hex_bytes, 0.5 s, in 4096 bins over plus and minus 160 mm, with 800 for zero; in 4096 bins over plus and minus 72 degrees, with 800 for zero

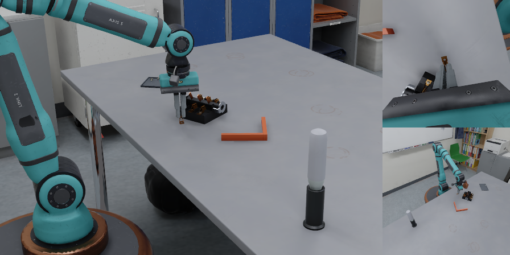R -56 713 1763, 1 100 0, -99 1 -11, 4. Base. Camera 764, -1 40 92, 100 3 0

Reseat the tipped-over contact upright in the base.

5177C56A18B5842B3FF34800800800
